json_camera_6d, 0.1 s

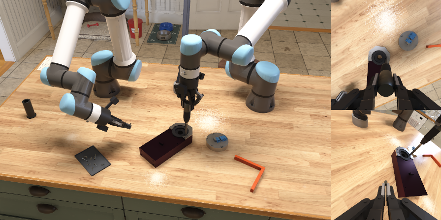R -174 67 1357, 72 33 61, 58 20 -79, 2. L 92 -24 1281, 0 77 64, 77 41 -49, 30. Camera 1025, -1 -77 -64
{"right": {"position": [-0.174, 0.067, 1.357], "rotation": [0.384, -0.923, 0.043, 0.576, 0.203, -0.792], "gripper": 0.002}, "left": {"position": [0.092, -0.024, 1.281], "rotation": [0.633, -0.498, 0.593, 0.774, 0.406, -0.486], "gripper": 0.030}}

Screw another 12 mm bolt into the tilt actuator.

{"right": {"position": [-0.137, 0.050, 1.364], "rotation": [0.407, -0.855, -0.321, 0.412, 0.486, -0.771], "gripper": 0.000}, "left": {"position": [0.092, -0.021, 1.283], "rotation": [0.633, -0.496, 0.595, 0.774, 0.400, -0.490], "gripper": 0.000}}
